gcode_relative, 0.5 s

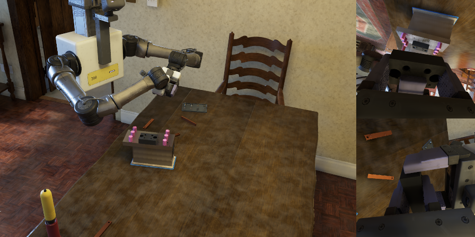R 478 40 273, -37 61 -70, -13 71 69, 24. L 475 53 267, 14 -71 -69, 92 35 -17, 77. Base. Camera 1512 -1136 1046, -54 67 -51, 77 64 4

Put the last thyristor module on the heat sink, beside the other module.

T1 G91 G1 X-0.3 Y0.2 Z-0.6 A0.0 B0.0 C0.0 S40.0
T2 G91 G1 X0.0 Y0.0 Z0.0 A0.0 B0.0 C0.0 S63.0
